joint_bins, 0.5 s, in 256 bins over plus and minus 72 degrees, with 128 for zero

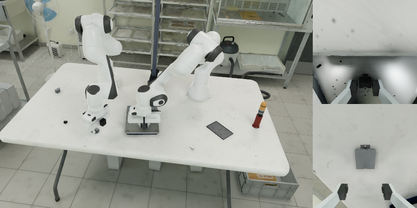R joints 6 28 4 128 -6 24 -51, 590 -258 51, 0 -1 -100, -92 40 0, 61. L joints -2 43 38 118 -46 36 -102, 508 9 35, -1 1 -100, 18 -98 -1, 26. Camera 1648 196 1075, -80 -8 -60, -13 99 4

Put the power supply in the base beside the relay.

128 128 128 128 128 128 128 194 117 117 135 135 136 131 122 81
